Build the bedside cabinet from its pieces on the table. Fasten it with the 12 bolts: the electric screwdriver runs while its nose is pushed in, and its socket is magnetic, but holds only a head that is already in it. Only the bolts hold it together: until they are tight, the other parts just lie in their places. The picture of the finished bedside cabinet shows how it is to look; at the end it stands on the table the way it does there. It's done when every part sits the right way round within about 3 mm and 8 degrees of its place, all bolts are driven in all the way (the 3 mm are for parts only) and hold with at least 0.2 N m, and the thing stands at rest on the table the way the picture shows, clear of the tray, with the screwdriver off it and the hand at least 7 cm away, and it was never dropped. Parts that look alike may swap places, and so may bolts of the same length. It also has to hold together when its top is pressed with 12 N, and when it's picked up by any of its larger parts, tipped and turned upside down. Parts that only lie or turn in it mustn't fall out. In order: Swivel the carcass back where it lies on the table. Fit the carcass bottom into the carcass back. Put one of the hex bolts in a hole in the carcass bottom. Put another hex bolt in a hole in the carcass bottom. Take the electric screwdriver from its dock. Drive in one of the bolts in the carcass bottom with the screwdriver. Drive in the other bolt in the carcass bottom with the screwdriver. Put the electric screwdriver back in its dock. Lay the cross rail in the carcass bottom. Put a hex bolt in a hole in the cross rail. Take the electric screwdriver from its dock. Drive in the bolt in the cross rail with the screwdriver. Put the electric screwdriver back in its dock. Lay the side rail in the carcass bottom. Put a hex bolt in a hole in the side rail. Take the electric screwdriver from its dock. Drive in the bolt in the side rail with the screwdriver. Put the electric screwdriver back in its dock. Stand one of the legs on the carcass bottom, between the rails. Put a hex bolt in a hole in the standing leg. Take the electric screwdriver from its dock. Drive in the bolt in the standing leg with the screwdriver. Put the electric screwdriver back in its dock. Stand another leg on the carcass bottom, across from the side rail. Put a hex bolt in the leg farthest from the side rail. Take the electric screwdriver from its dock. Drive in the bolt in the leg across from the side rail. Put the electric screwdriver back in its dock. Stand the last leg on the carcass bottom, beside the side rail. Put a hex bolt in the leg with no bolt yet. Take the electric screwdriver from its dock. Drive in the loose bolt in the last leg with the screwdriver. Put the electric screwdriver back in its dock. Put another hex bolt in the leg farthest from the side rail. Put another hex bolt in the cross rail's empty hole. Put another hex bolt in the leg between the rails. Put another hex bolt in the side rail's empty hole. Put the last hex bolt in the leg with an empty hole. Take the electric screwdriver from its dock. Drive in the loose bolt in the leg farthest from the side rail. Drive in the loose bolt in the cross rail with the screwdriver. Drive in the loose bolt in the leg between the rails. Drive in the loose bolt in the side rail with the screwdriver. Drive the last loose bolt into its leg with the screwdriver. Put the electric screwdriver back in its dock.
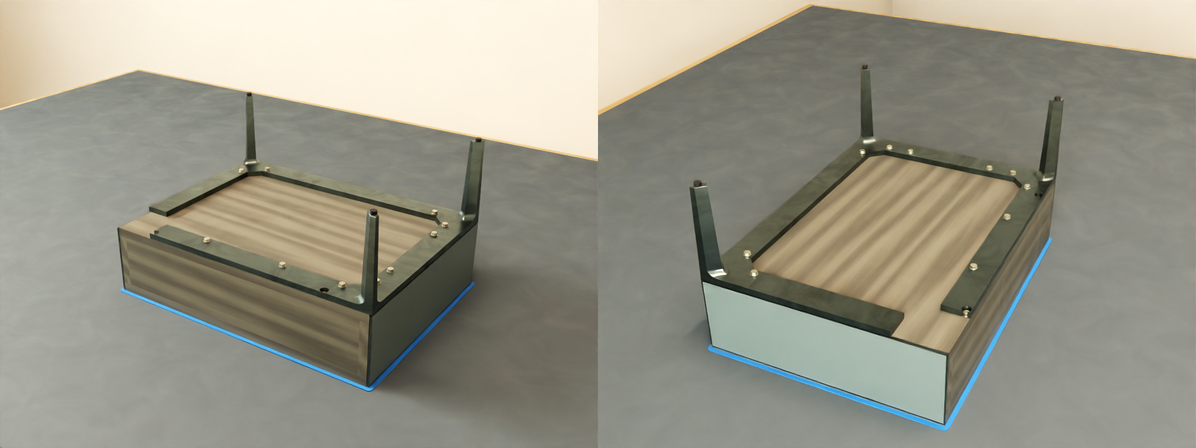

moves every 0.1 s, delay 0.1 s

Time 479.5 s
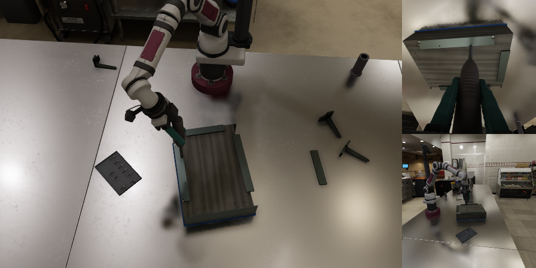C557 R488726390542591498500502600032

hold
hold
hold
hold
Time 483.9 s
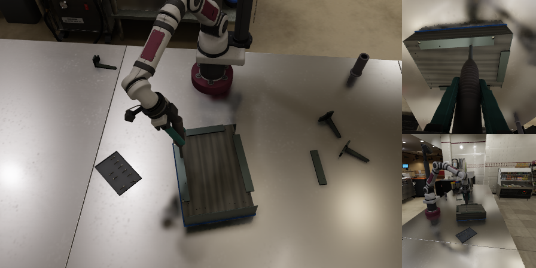C557 R488726390542591498500502600032

hold
hold
hold
hold
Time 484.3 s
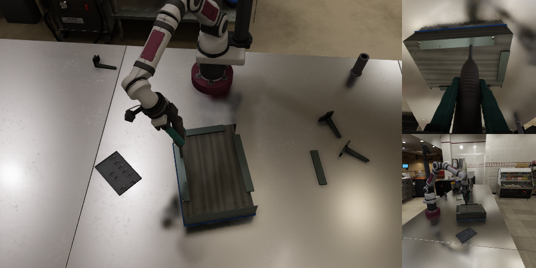C557 R488726390541591498500502600032

hold
hold
hold
hold
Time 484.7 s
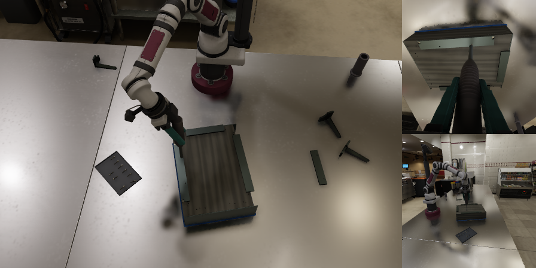C557 R488726390541591498500502600032

hold
hold
hold
hold
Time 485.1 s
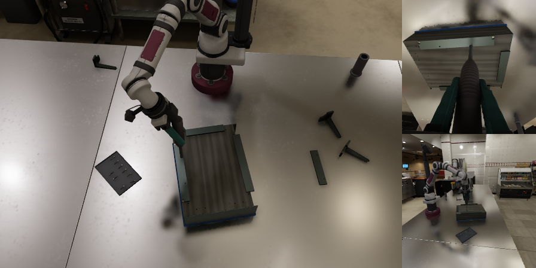C557 R488726390541591498500502600032

hold
hold
hold
hold
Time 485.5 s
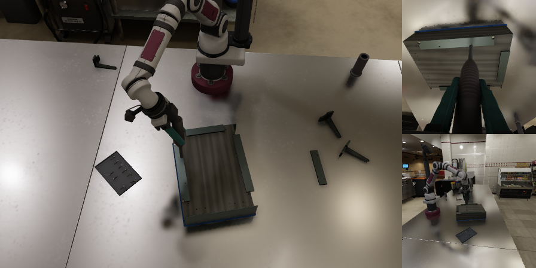C557 R488726390541591498500502600032

hold
hold
hold
hold
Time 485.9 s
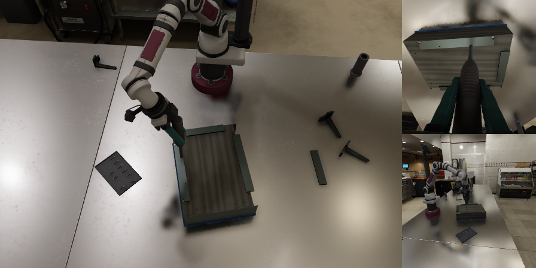C557 R488726390541591498500502600032

hold
hold
hold
hold
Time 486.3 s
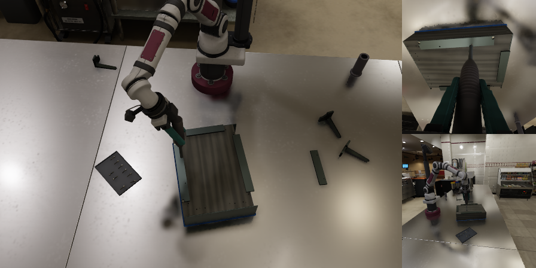C557 R488726390541591498500502600032

hold
hold
hold
hold
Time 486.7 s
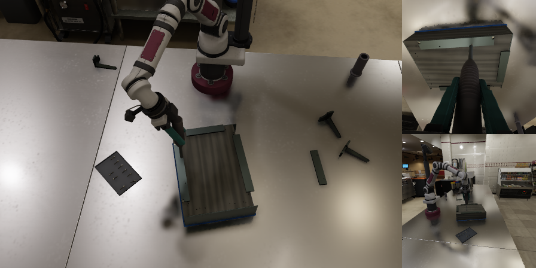C557 R488726390541591498500502600032

hold
hold
hold
hold
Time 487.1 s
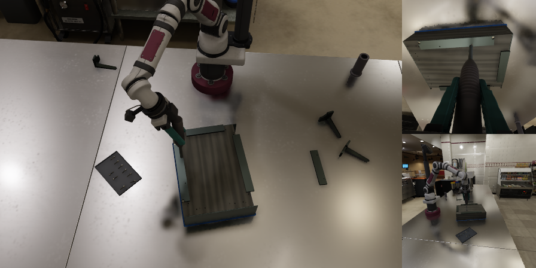C557 R488726390541591498500502600032

hold
hold
hold
hold
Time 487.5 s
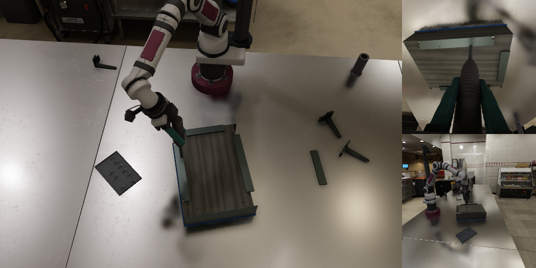C557 R488726390541591498500502600032

hold
hold
hold
hold
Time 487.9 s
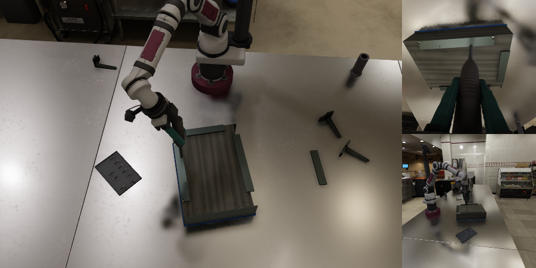C557 R488726390541591498500502600032

hold
hold
hold
hold
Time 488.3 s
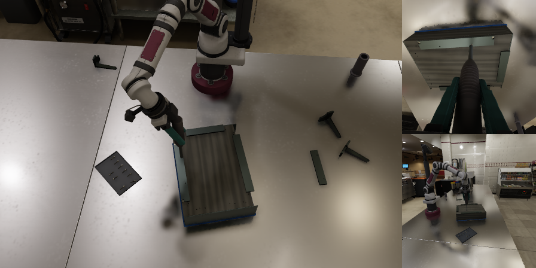C557 R488726390541591498500502600032

hold
hold
hold
hold
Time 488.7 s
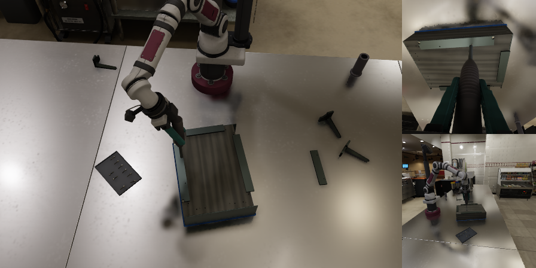C557 R488726390541591498500502600032

hold
hold
hold
hold
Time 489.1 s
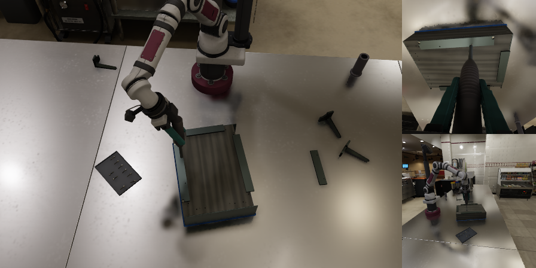C557 R488726390541591498500502600032

hold
hold
hold
hold
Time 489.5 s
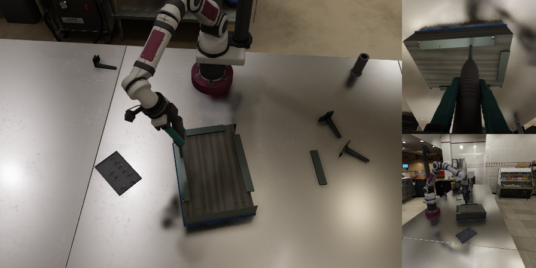C557 R488726390541591498500502600032

hold
hold
hold
hold
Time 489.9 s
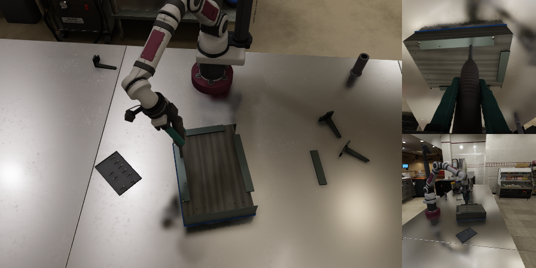C557 R488726390541591498500502600032

hold
hold
hold
hold
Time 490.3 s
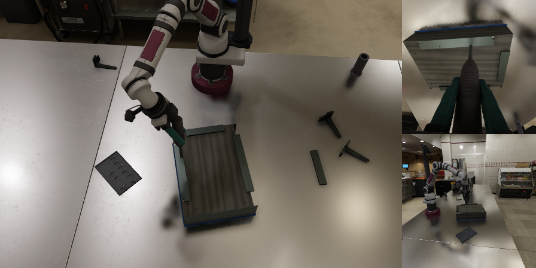C557 R488726390541591498500502600032

hold
hold
hold
hold
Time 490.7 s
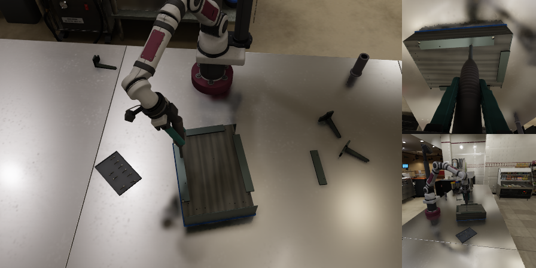C557 R488726390541591498500502600032

hold
hold
hold
hold
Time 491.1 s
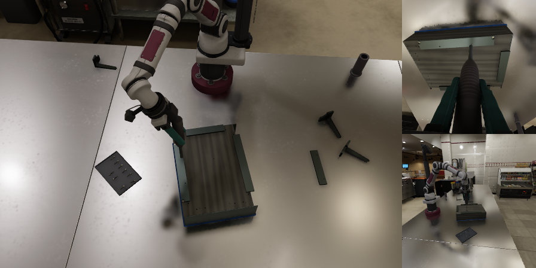C557 R488726390541591498500502600032

hold
hold
hold
hold
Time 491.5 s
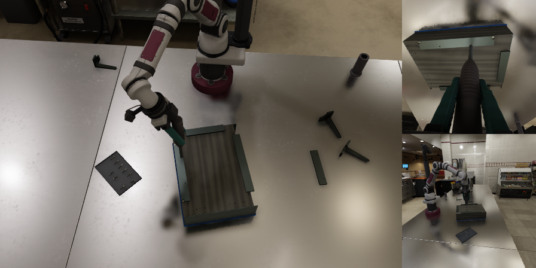C557 R488726390541591498500502600032

hold
hold
hold
hold
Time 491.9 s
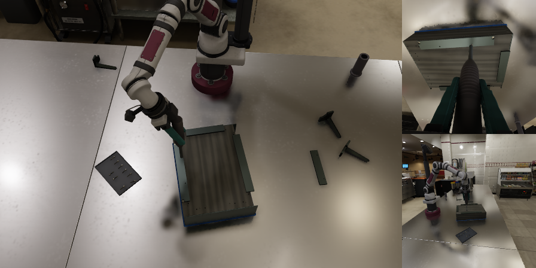C557 R488726390541591498500502600032

hold
hold
hold
hold
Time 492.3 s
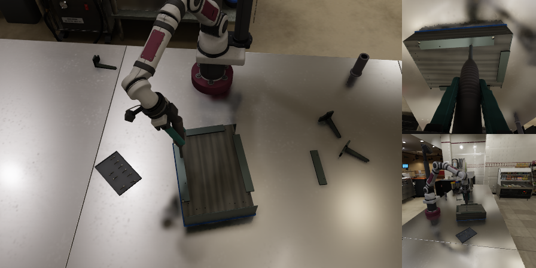C557 R488726390541591498500502600032

hold
hold
hold
hold
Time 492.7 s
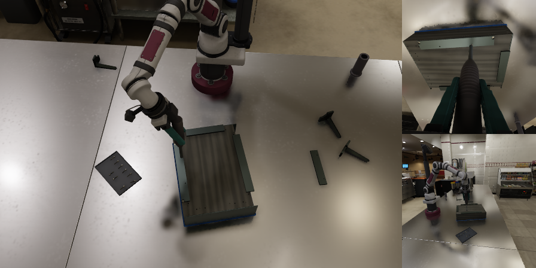C557 R488726390541591498500502600032

hold
hold
hold
hold
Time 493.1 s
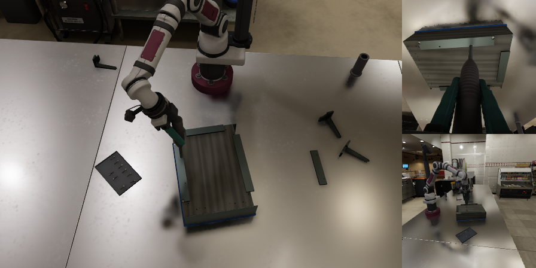C557 R488726390541591498500502600032

hold
hold
hold
R502501502
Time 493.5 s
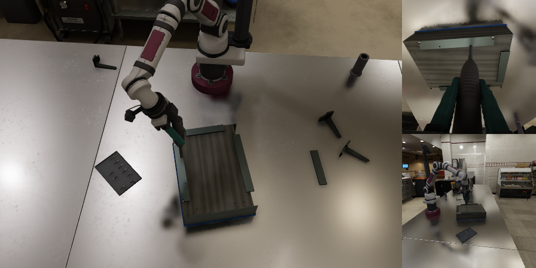C557 R488726390541591498500502600032

R502499502
R502493501
R501487501501500500500
R500483501
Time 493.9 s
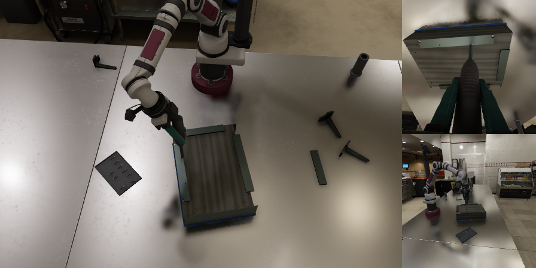C557 R488724391542591499501500600032

R500483500
R500487500
R500493500
R500499500500500499500
